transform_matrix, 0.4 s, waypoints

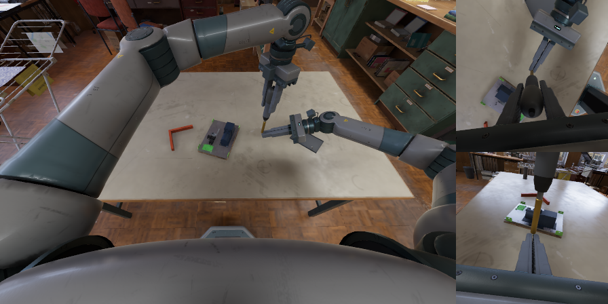R 588 -179 90, 11 91 -40, 99 -12 0, 2. L 589 -161 255, 0 -2 -100, -88 -48 1, 34. Base. Head -1 56. Camera 127 -4 644, 55 0 -84, -1 -100 0
right matrix: 0.050 0.993 0.107 0.588 0.401 -0.118 0.908 -0.179 0.915 -0.002 -0.404 0.090; gripper: 0.002
left matrix: 0.477 -0.879 -0.003 0.589 -0.879 -0.477 -0.017 -0.161 0.013 0.010 -1.000 0.255; gripper: 0.034
base: 0.000 0.000 0.000
head: -0.009 0.986

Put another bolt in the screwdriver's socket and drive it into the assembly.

right matrix: 0.049 0.993 0.107 0.588 0.401 -0.118 0.909 -0.179 0.915 -0.002 -0.404 0.090; gripper: 0.010
left matrix: 0.477 -0.879 -0.002 0.589 -0.879 -0.477 -0.017 -0.161 0.014 0.010 -1.000 0.256; gripper: 0.024
head: -0.011 0.986
